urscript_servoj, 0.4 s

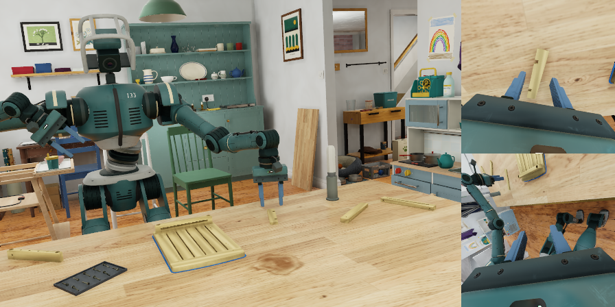R joints 74 72 -62 120 -57 70 45, 375 -171 293, 0 71 -71, 0 -71 -71, 48. L joints 56 22 -9 42 20 -98 146, 594 403 61, 0 0 -100, -39 -92 0, 50. Torso joints 377. Base. Camera 1765 -182 447, -92 36 -16, 37 92 -8
servoj([1.2891, 1.2543, -1.0816, 2.0915, -0.9946, 1.2253, 0.7885]) # right
rq_move(145) # right
servoj([0.9782, 0.3839, -0.1621, 0.7257, 0.3514, -1.7067, 2.5553]) # left
rq_move(140) # left
set_torso([0.377])
set_base([0.000, 0.000, 0.0000])

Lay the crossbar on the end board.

servoj([1.2886, 1.2543, -1.0812, 2.0909, -0.9934, 1.2249, 0.7868]) # right
servoj([0.9755, 0.3819, -0.1623, 0.7151, 0.3497, -1.6931, 2.5532]) # left
